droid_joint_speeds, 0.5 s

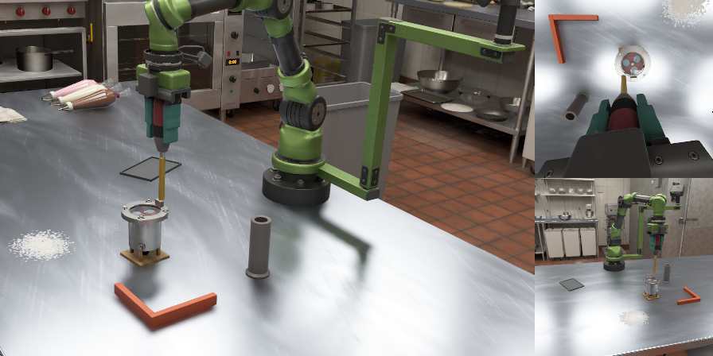R joints -17 26 0 70 -149 -100 -146, 452 140 260, 1 0 -100, 24 -97 0, 36. Camera 1037 1230 657, -57 -74 -36, -81 59 6

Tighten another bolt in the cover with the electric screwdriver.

[0.19, 0.31, -0.03, -0.45, 0.11, -0.19, -0.12, 0.73]
